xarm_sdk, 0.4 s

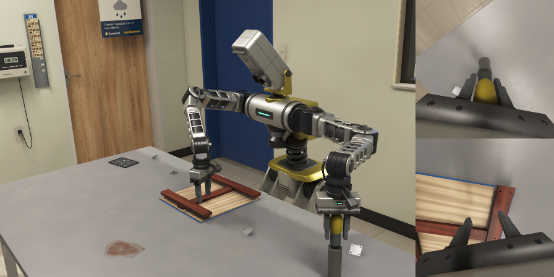R 443 38 830, -1 1 -100, 87 49 0, 58. L 363 651 914, 1 0 -100, 81 -59 1, 38. Base. Camera 1185 1409 1529, -47 -83 -29, -86 50 -5
right.set_servo_cartesian([443.1, 37.9, 829.8, -179.7, -0.8, 119.6])
right.set_gripper_position(447)
left.set_servo_cartesian([363.5, 651.5, 914.3, 179.7, -0.1, 53.6])
left.set_gripper_position(296)
base.move(0.0, 0.0, 0.0)

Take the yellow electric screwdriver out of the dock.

right.set_servo_cartesian([443.0, 37.9, 829.8, -179.7, -0.8, 119.6])
left.set_servo_cartesian([363.9, 651.1, 920.3, 179.7, -0.1, 53.5])
left.set_gripper_position(189)
